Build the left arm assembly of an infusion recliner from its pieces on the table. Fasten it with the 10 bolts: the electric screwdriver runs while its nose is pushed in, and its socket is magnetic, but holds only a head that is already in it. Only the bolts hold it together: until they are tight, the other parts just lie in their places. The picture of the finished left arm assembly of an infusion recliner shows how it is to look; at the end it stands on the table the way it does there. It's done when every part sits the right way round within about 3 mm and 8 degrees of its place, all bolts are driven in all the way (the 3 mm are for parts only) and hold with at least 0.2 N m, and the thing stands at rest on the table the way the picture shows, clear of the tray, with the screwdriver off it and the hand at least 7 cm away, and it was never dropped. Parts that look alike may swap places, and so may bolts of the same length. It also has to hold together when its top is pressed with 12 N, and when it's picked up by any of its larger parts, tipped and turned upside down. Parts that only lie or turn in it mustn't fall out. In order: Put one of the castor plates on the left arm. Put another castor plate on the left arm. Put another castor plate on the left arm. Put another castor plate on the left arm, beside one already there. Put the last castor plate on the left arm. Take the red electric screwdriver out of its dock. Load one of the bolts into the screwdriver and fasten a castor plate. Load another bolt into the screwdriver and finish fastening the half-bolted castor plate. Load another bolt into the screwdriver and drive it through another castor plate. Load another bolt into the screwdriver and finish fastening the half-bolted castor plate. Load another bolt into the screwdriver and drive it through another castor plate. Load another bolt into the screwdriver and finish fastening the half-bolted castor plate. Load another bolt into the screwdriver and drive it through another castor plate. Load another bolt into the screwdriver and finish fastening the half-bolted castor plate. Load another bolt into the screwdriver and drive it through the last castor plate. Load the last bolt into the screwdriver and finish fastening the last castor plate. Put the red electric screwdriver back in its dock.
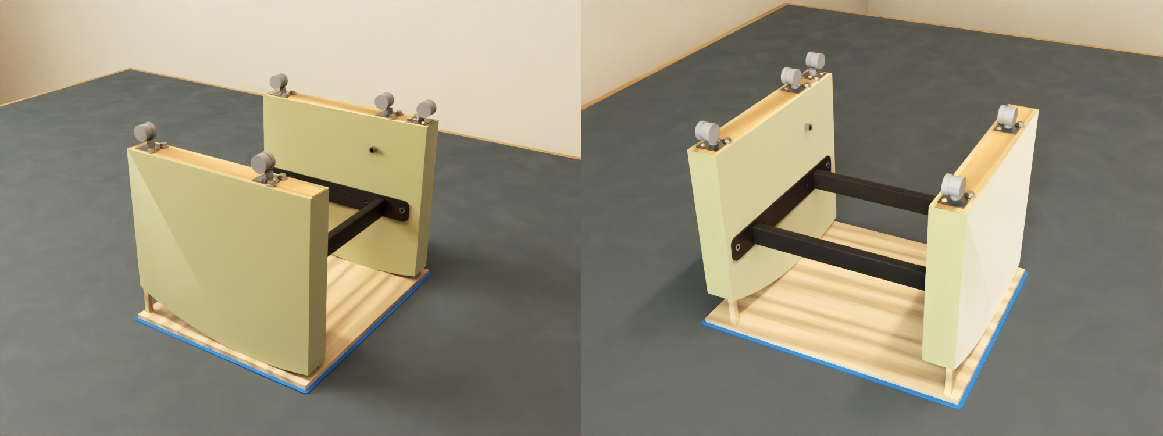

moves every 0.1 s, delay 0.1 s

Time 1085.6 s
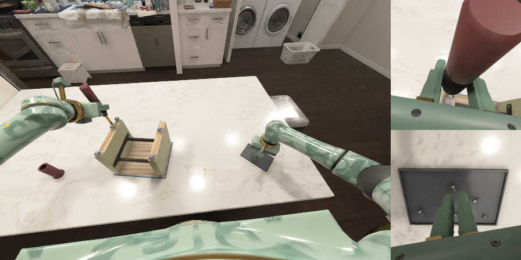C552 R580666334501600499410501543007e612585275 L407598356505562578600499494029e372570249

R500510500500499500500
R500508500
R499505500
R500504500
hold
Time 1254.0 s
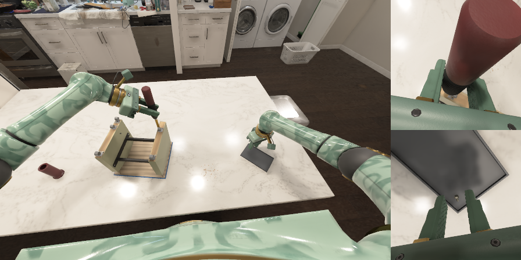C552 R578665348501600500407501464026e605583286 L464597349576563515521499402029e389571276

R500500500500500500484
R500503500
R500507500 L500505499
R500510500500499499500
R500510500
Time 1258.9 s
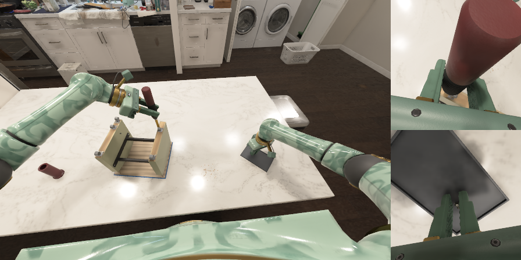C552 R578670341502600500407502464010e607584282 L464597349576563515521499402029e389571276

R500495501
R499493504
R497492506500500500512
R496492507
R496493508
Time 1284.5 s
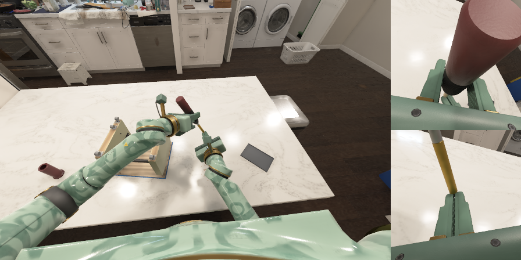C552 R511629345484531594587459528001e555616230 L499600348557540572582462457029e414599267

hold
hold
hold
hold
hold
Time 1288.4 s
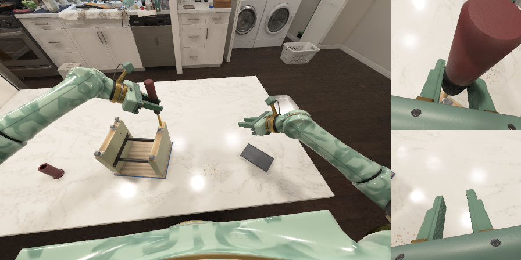C553 R553621355449563558575500566030e619586260 L468590350573563525534499406029e386565276

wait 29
L501500499
L501501499
L501503499
L500505499
L500506499
L499505499
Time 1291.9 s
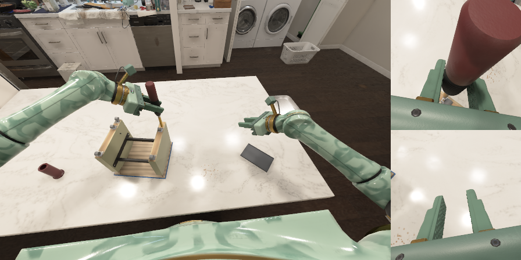C553 R553621354449563558575500566030e619586260 L468592350573563525534499406029e386566276

L499504499
L500502499
hold
L500500499
hold
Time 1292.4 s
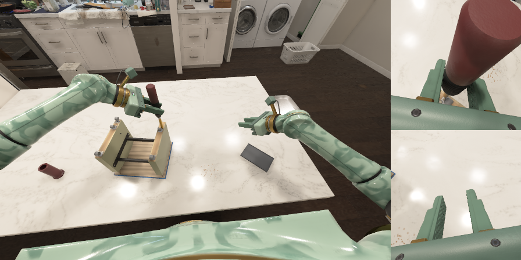C553 R553621354449563558575500566030e619586260 L468594349573563525534499406029e386567275

L499500500
L500501500
L500501499
hold
hold
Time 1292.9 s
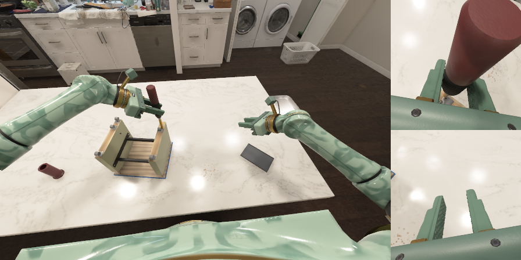C553 R553621354449563558575500566030e619586260 L468595349573563525534499406029e386567275

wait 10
L500500500
L500502500
L500504499
L500505499
hold
L500504500
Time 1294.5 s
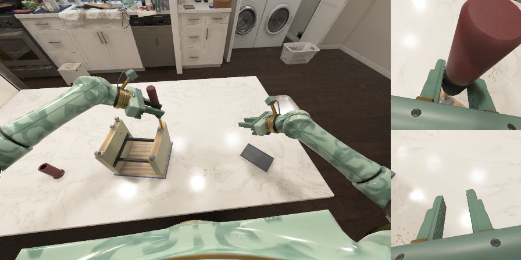C552 R553621355449563558575500566030e619586261 L468596350573563526534499406029e386568275

L500504499
L500504499
L500505499
hold
hold
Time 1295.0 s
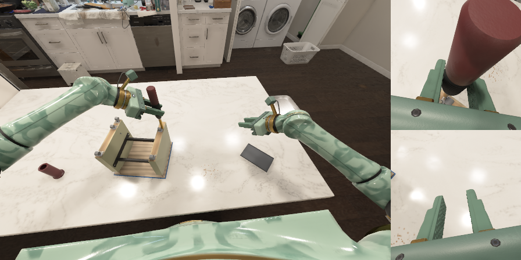C552 R553621355449563558575500566030e619586261 L468596350573563526534499406029e386568275

hold
L500505500
hold
hold
L500505499
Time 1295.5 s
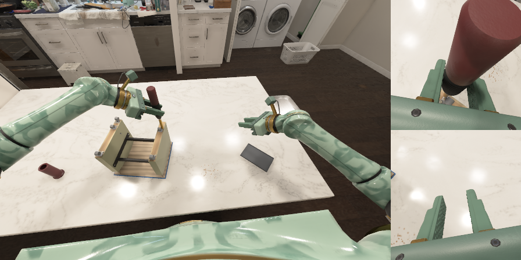C552 R553621355449563558575500566030e619586261 L468596350573563526534499406029e386568275

hold
hold
R501500500
L500505500
hold
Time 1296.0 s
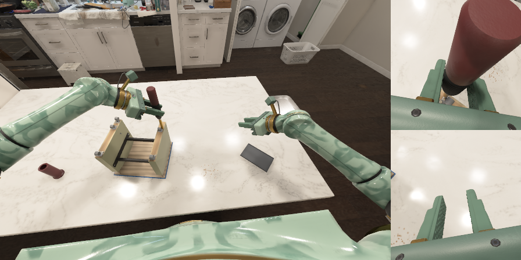C552 R553621355449563558575500566030e619586261 L468597350573563526534499406029e386568275

L500505499
hold
hold
hold
Le507516497
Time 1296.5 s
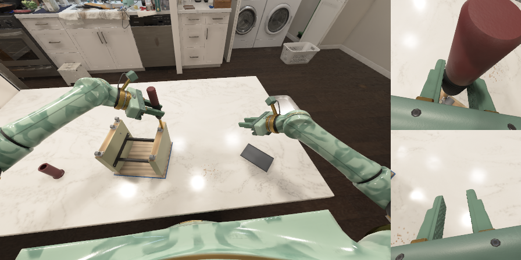C552 R553621355449563558575500566030e619586261 L468597350573563526534499406029e386568275

hold
hold
L500505499
hold
hold
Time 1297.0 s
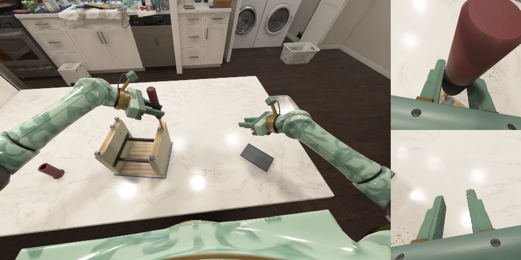C552 R553621355449563558575500566030e619586261 L468597350573563526534499406029e388572274

hold
L500505499
hold
hold
hold
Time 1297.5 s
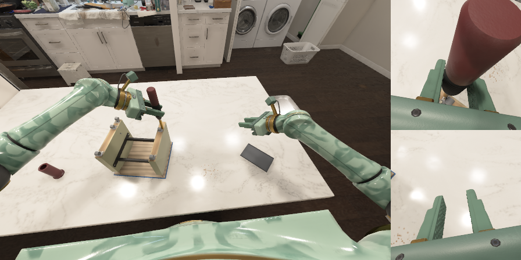C552 R553621355449563558575500566030e619586261 L468597350573563526534499406029e388572274

hold
hold
hold
hold
hold
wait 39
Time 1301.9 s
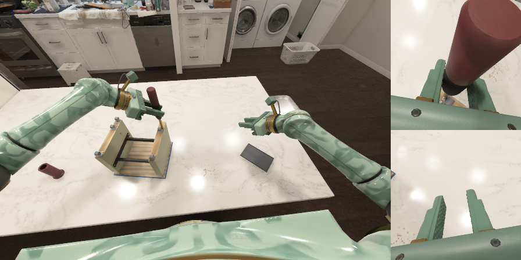C552 R553621355449563558575500566030e619586261 L468597350573563526534499406029e388572274

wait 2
L500503499
L500502499
L500498499
L500493500
L500486500
L501476500
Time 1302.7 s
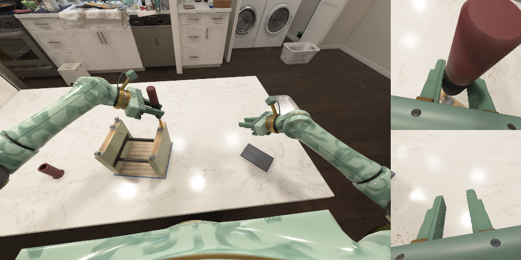C553 R553621354449563558575500566030e619586260 L468596349573563525534499406029e388571274

L501476500
L501479501
L500484501
L500488500
L500493499
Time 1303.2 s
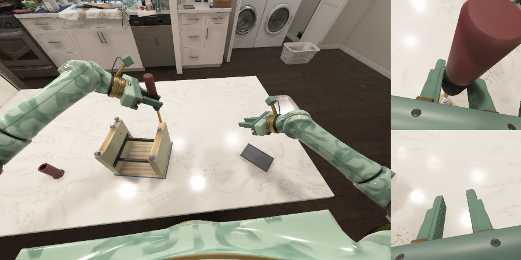C553 R553621354449563558575500566030e619586260 L468585350573563525534499406029e387566277

hold
hold
hold
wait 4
Le505509500
Le510520499
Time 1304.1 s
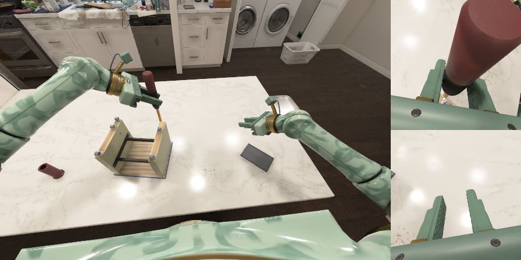C553 R553621354449563558575500566030e619586260 L468584350573563525534498406029e387565277

Le514524499
Le516524499
Le518523500
Le518521500
hold
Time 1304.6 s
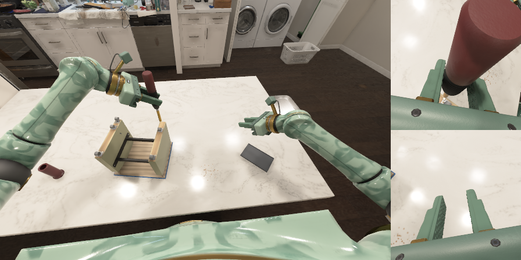C552 R553621354449563558575500566030e619586260 L468583350573563525534498406029e395577277

hold
hold
hold
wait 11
L497498499500498500500
L492498498500495500500
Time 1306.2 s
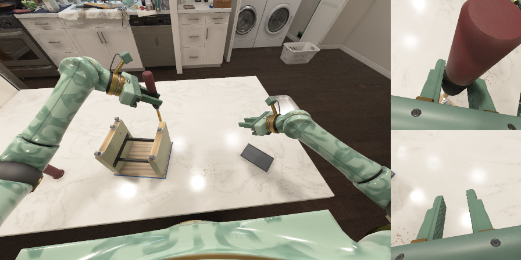C553 R553621354449563558575500566030e619586260 L468583350573563526534498406029e397580277

L483497497501490500500
L473496495502484500500e483505477
L463496493503479500500
L455497492504475499500
L451498491504474498500
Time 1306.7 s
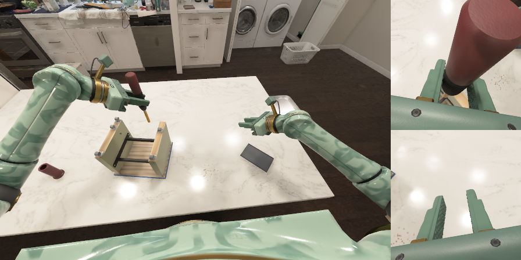C552 R553621354449563558575500566030e619586260 L454582348562562548560501420029e389582267

L451498491505474498500e479503458
L451498491505476498500
L450498490505477497500e486501459
L449498490505478497500
L448498489506480497500e494501461
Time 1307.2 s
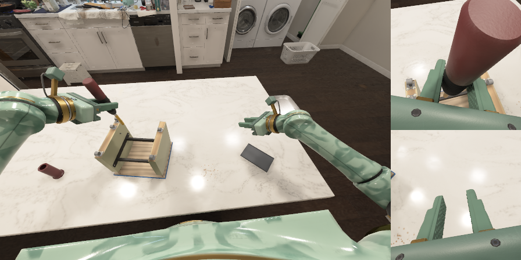C552 R553621354449563558575500566030e619586260 L426581343535553577590503456029e378582243

L449498488505481497500
L449500488504481497500
L449500488502482497500e504506473
L449501488501483497500
L450504487500483497500
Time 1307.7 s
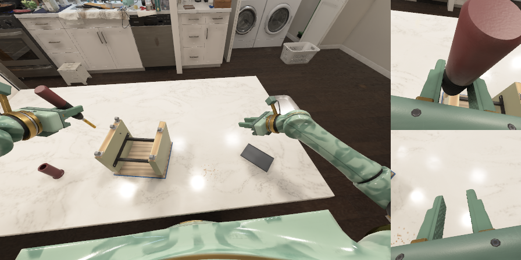C552 R553620354449563558575500566030e619586260 L398581336509546588599499490029e376583224

L450509486498483497500
L452514487497482497500
L453520487495481498500
L453524486494480497500
L454525486494479497500
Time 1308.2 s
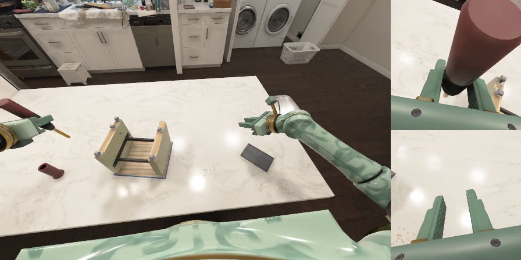C552 R553620354449563558575500566030e619586260 L372588329483550585597495523029e380586215

L454526485494477497500
L455526484494476497500
L455526484494474498500
L455527483494472498500
L457526483495472498500
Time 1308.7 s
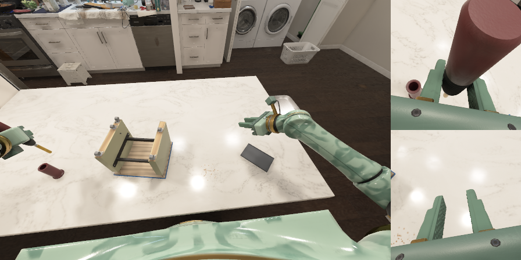C552 R553620354449563558575500566030e619586260 L346602321451559564577494564029e385592218

L461525484496474499500
L468522487496478500500
L478518490497484500500
L488514494498490500500
L496509497499495500500
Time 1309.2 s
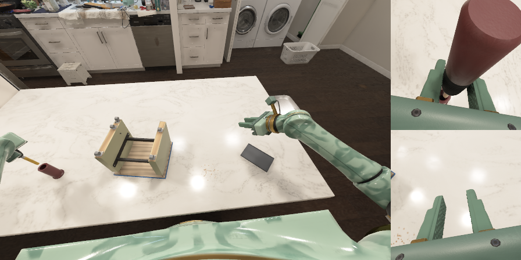C553 R553620354449563558575500566030e619586260 L329613314432563537546498589029e390598229

L500505499
hold
hold
hold
hold
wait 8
